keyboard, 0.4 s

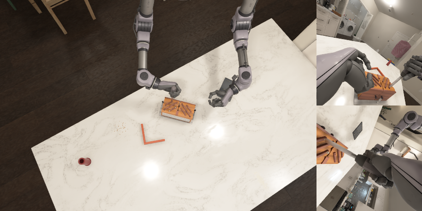R 101 1097 356, 49 23 -84, 86 6 51, 0, tips 63 97 78, 20 33 77, 5 29 63, -10 29 60, -27 40 71. L 280 1157 384, -93 36 6, 10 7 99, 2, tips 16 -34 108, 22 -58 110, 5 -44 74, -11 -40 66, -27 -38 59. Base. Camera 1358, 0 96 29, 100 0 0

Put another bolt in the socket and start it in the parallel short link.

R> f3 L> x1
